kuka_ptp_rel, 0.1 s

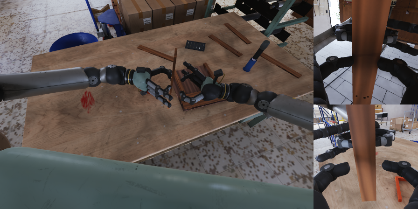R joints 61 60 -92 109 2 39 151, 474 -37 270, 2 100 0, 100 -2 0, 48, tips 0 -33 129, 23 103 129, 0 32 130, -23 103 129. L joints 65 56 -93 110 1 37 -27, 473 -2 290, -3 -100 0, 100 -3 0, 34, tips 0 27 129, 23 -89 140, 0 -25 130, -23 -89 140. Torso joints 748. Base. Camera 123 7 699, 51 7 -86, 14 -99 0

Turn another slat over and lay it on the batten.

R: GRIP(48.3)
L: GRIP(19.3)
SET_base({forward 8.1, left -8.9, turn_left 2.32})
